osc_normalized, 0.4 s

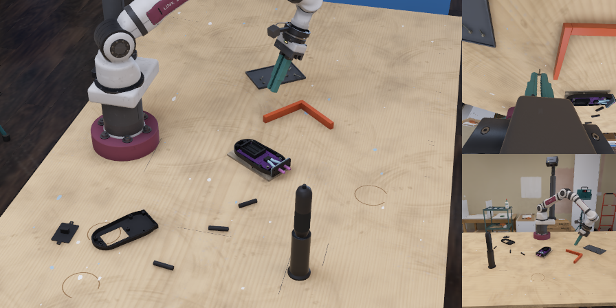R 329 244 68, -29 -29 -91, 71 -70 -1, 6. Camera 686 -1460 1160, -21 77 -60, 96 26 -1

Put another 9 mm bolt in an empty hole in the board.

[0.011, -0.213, 0.025, -0.104, 0.173, -0.670, 1.00]
